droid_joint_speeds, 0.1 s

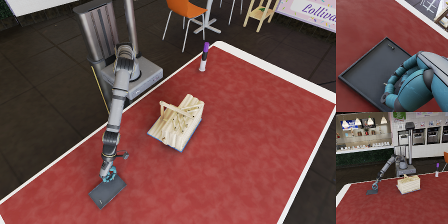R joints 36 63 -21 69 11 17 44, 457 -469 18, 25 7 -96, 3 -100 -7, 0, tips 15 33 90, 16 44 91, 5 36 58. Torso joints 516. Base. Camera 858 -544 946, -40 46 -79, 74 67 1

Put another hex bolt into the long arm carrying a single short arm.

[0.00, 0.00, 0.00, 0.00, 0.00, 0.00, 0.00, 1.00, 0.000, 0.000, 0.000, 0.000, 0.000, 0.000, 0.000, 0.000, 0.000, 0.000, 0.000, 0.000, 0.00]
